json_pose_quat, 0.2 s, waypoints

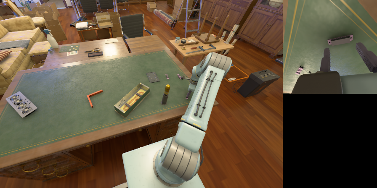R 507 -425 810, -1 0 -100, -72 69 1, 58. Base. Camera 14 161 1521, 62 -20 -76, -30 -95 0
{"arm": {"position": [0.507, -0.425, 0.810], "rotation": [0.004, 0.391, -0.920, -0.004], "gripper": 0.058}, "base": [0.000, 0.000, 0.000]}

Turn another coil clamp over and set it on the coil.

{"arm": {"position": [0.506, -0.424, 0.809]}}
